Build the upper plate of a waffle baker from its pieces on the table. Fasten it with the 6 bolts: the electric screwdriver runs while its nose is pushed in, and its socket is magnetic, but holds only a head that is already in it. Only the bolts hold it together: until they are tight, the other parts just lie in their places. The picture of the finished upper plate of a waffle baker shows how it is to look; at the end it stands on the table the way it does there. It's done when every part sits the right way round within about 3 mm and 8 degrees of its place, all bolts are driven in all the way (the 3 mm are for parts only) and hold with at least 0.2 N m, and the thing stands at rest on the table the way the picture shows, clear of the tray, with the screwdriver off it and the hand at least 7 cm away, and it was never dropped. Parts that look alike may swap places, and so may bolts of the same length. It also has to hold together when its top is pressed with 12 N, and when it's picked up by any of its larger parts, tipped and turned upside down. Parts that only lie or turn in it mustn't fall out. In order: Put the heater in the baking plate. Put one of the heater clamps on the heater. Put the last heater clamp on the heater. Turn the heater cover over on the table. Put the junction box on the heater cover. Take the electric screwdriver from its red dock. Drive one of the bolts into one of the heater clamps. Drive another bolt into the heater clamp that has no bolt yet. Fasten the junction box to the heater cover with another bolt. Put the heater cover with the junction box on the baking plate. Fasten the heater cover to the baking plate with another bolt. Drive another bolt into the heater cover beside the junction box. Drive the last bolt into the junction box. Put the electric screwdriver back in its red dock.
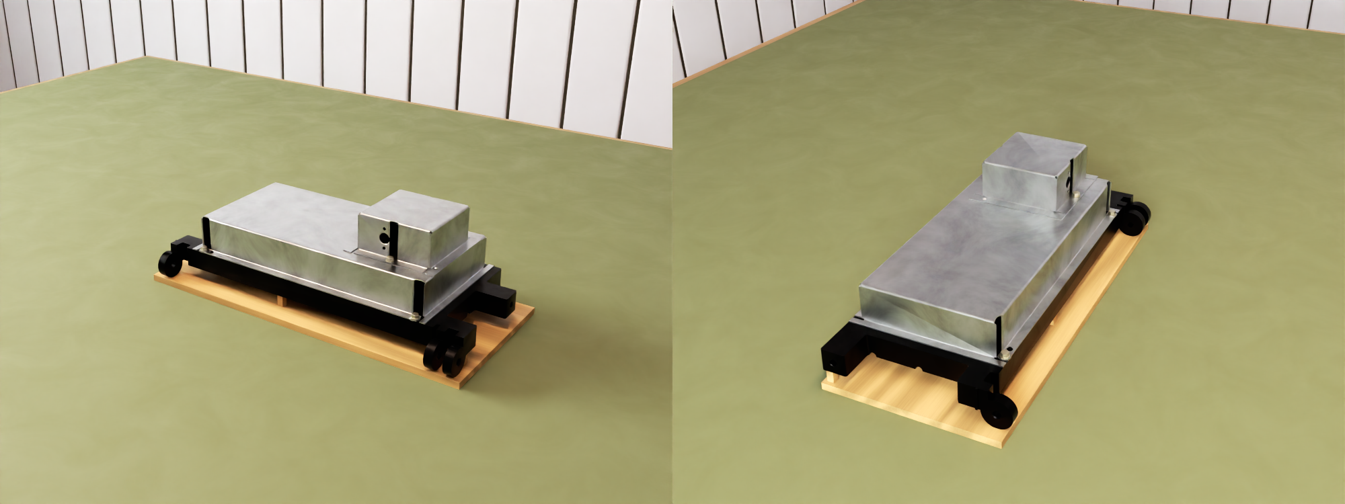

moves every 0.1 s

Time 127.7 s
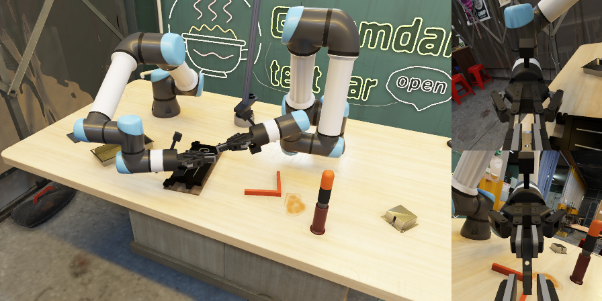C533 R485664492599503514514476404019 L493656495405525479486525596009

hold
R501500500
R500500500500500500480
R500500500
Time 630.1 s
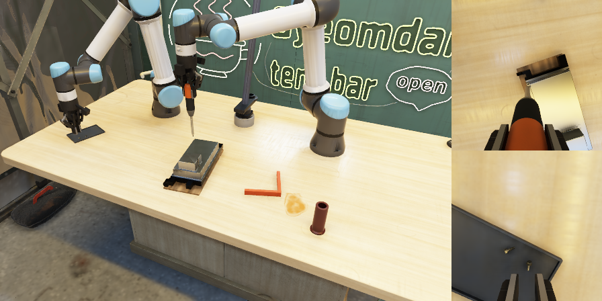C533 R328693591500600500466500406016 L462637563502600500582499443035

hold
hold
hold
hold
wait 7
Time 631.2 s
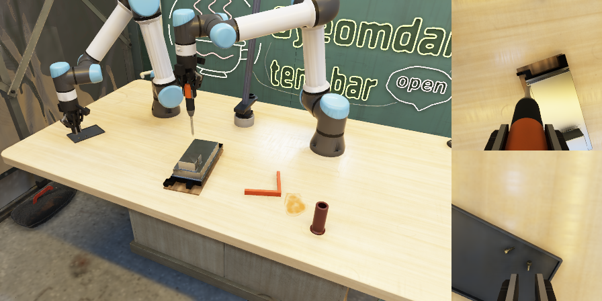C533 R328693591500600500466500406016 L462637563502600500582499443035

hold
hold
hold
hold
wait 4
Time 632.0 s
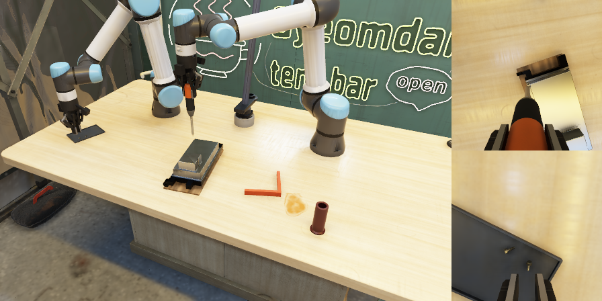C533 R328693591500600500466500406016 L462637563502600500582499443035

hold
hold
hold
hold
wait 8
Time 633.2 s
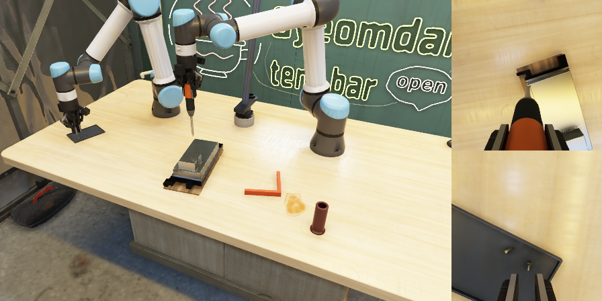C533 R328693591500600500466500406016 L462637563502600500582499443035

hold
hold
hold
hold
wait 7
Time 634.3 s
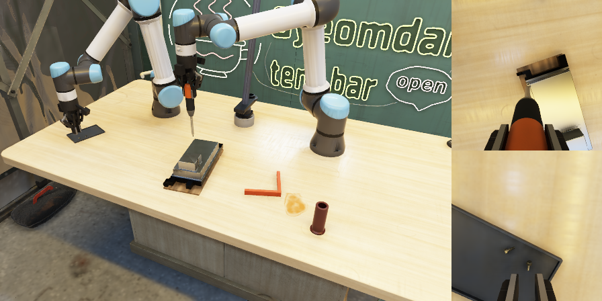C533 R328693591500600500466500406016 L462637563502600500582499443035

hold
hold
hold
hold
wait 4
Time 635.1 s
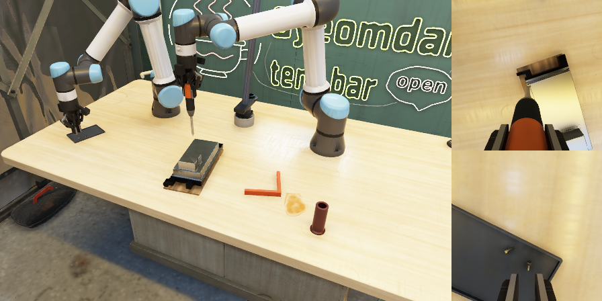C533 R328693591500600500466500406016 L462637563502600500582499443035

hold
hold
hold
hold
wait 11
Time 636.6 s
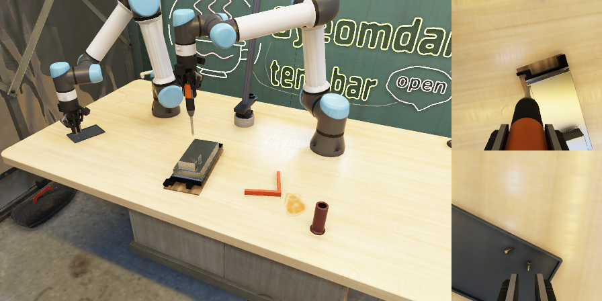C533 R328693591500600500466500406016 L462637563502600500582499443035

hold
hold
hold
hold
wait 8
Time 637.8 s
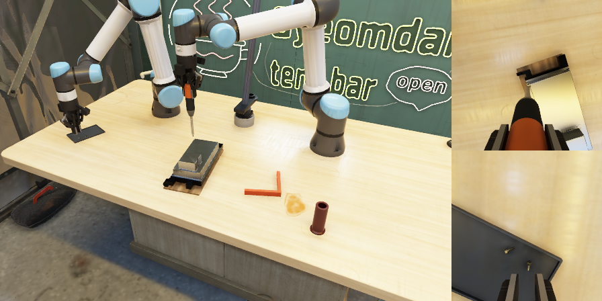C533 R328693591500600500466500406016 L462637563502600500582499443035

R500500500500500500495
R499502500500501500500 L499501500
R499504500499503500500 L499504499
R498509500499506500500 L500511499
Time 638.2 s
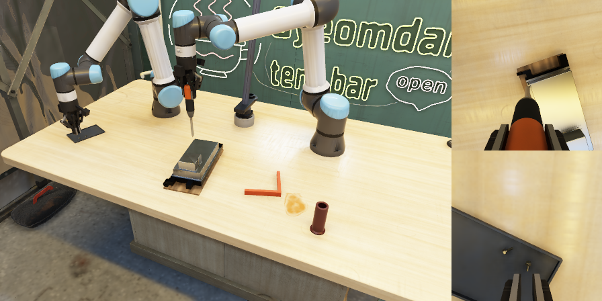C533 R327694591500600499463499407011 L462638563501600500582499443035

R498514500500508501500 L500517499
R498513500500507501500 L500518498
R499508500500504500500 L501515498
R499505500 L501510499
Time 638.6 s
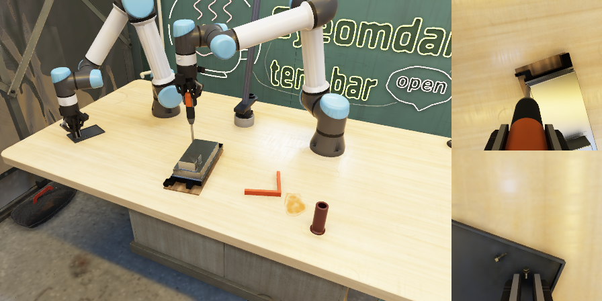C533 R327699591500600500455500411011 L462646563502600500582499443035

R499504500 L501505500
hold
R500501500 L500500500
hold
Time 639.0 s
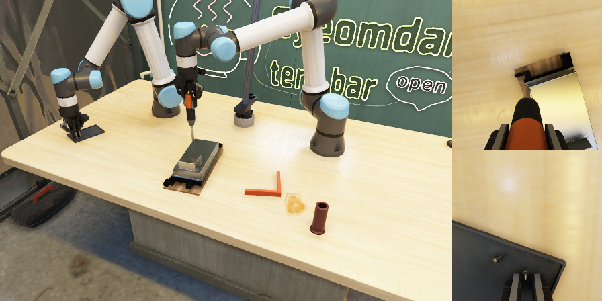C533 R326700591500600500455500411011 L462647563501600500582499443035

R500501500500500500489
hold
hold
hold
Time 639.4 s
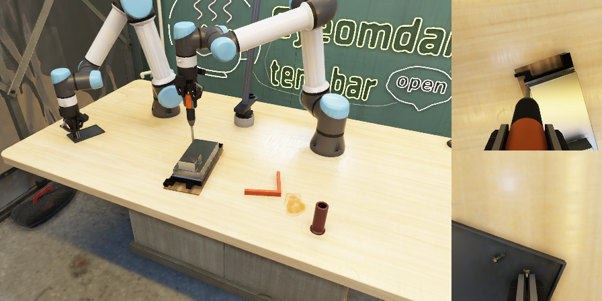C533 R326700591500600500455500411001 L462647563502600500582499443035

hold
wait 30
L500500500
hold
L500500500
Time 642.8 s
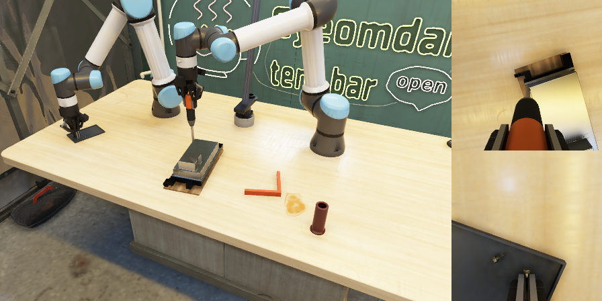C533 R326700591500600500455500411001 L462648563502600500582499443035

L500500500
hold
L501500501
L500500501
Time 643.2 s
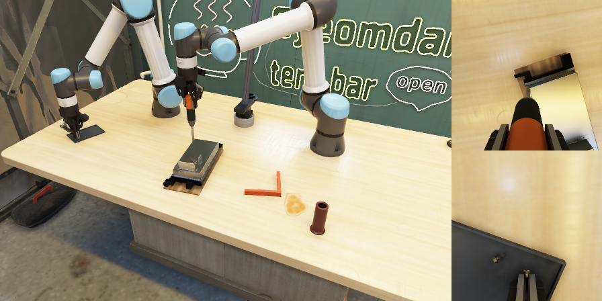C533 R326700591500600500455500411001 L462648563502600500582499443035

L499500500
L499500499
L501500498
hold
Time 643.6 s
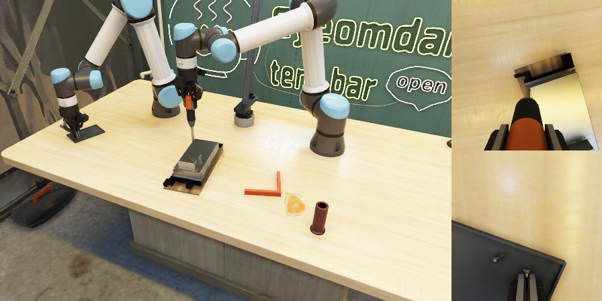C533 R326700591500600500455500411001 L462648562501600501582500443035

L501500500
L500500501
hold
hold
L500500500
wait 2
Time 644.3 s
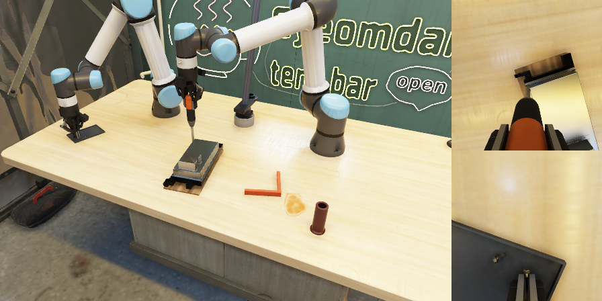C533 R326700591500600500455500411001 L462648563501600501582499443035

hold
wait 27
R501500500 L500501500
R502497500 L500503500
R503493500 L500506499
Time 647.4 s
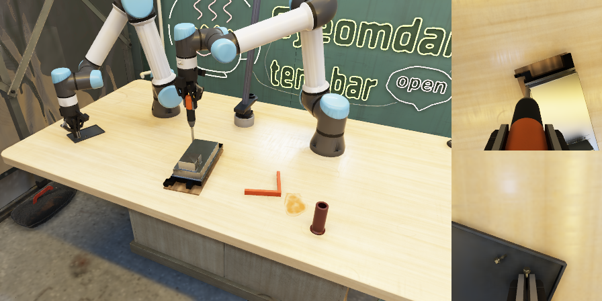C533 R327699591500600500455500411001 L462649563501600501582499443035

R507488499499500498500 L500506499
R513484497497500495500 L500505499
R521485495496500491500 L501505500
R530489493495500487500
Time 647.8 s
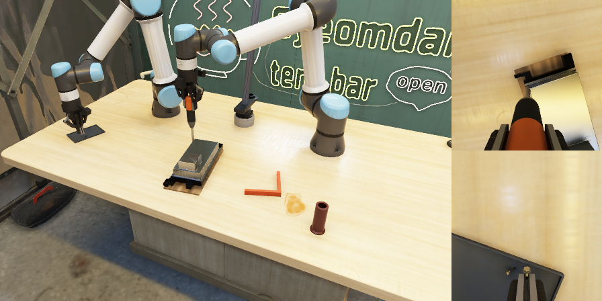C533 R334693589509600495455500411001 L462649562501600501582499443035

R536493491493499485500
R540494490492499484500 L500505500
R541494491492500484500
R541494491492500483500 L500505500
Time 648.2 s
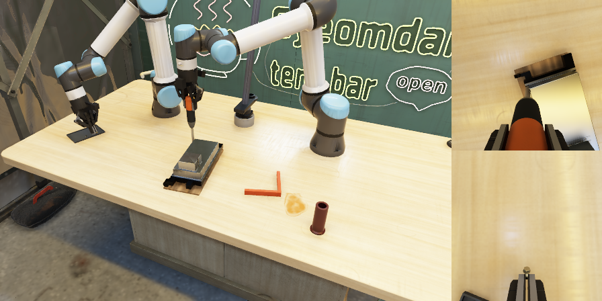C533 R352690585530594484456500410001 L462649562502600501582499443035

R540493491492499483500
R541494491492499482500 L500505500
R541493492492500482500
R540493493492500483500
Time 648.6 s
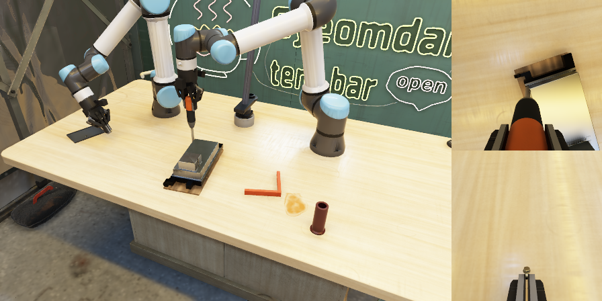C533 R369687582552581475456500410001 L462650562502600501582499443035

R539493493492500484500 L500505500
R540494493492500483500
R540493493492500483500
R538492493492499483500
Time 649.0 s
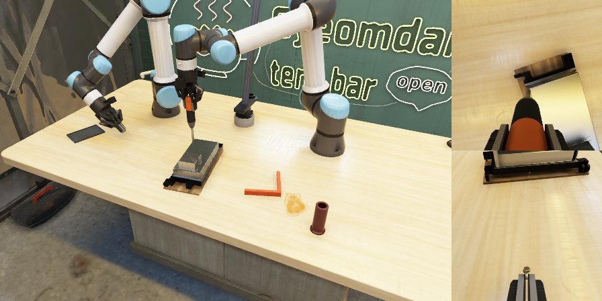C533 R387684578569564467457500410001 L462650563502600501582499443035

R540492493491499483500
R540493494492500483500
R539492494492500483500 L501505500
R538492493492500484500
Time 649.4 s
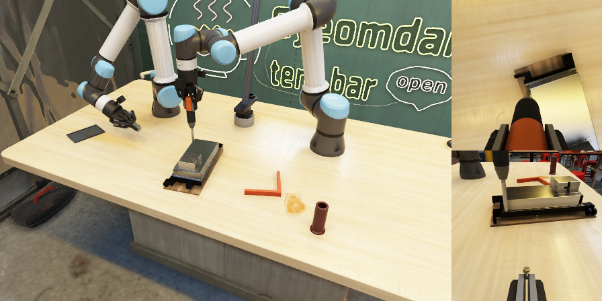C533 R404681575582541461457500410001 L462650563501600501582499443035

R533493493493500486500
R524495495495500489500
R516497497496500492500
R508499499 L501505500
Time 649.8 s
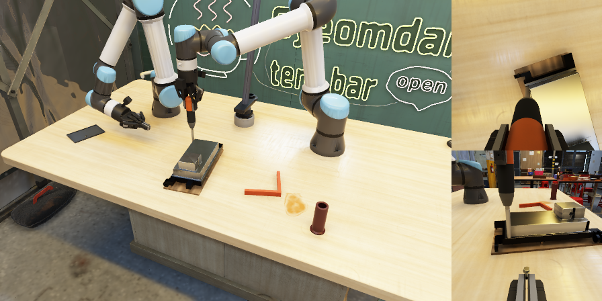C533 R413679574587526459457499410001 L462650563501600501582499443035

R503500499
hold
R500500500
hold
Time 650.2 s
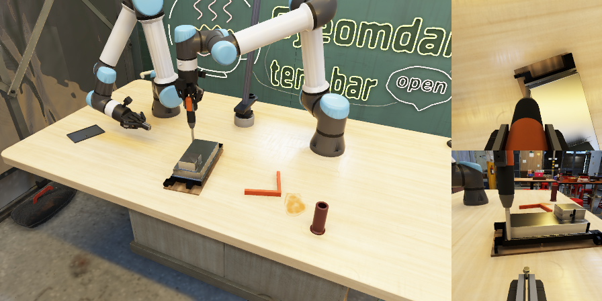C533 R414679573587526458457499410001 L462650563501600501582499443035

hold
hold
hold
hold
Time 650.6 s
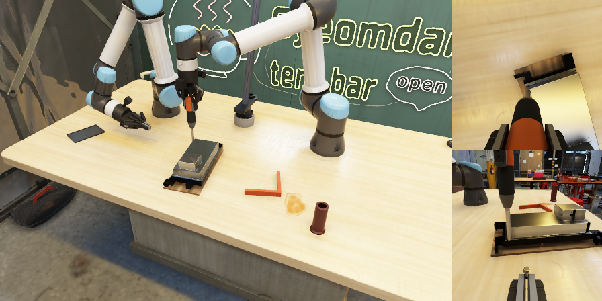C533 R414679573587526458457499410001 L462650563501600501582499443035

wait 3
L500503500
L500501500
L499495500
L500487500
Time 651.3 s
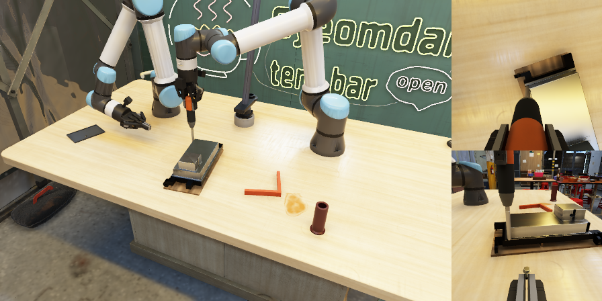C533 R414679573587526458457499410001 L462649562502600501582499443035

L500479500
L499470500
L499473501
L500485501
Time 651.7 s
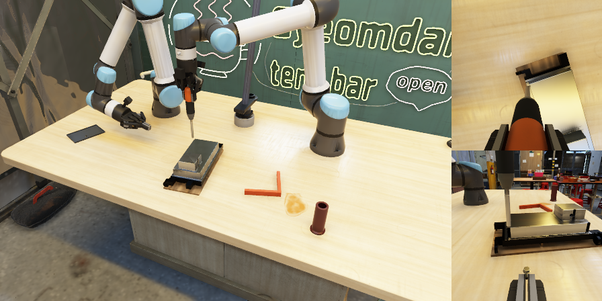C533 R414679573587526458457499410001 L462639563501600500582499443035

L500496500
hold
hold
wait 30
L499497500
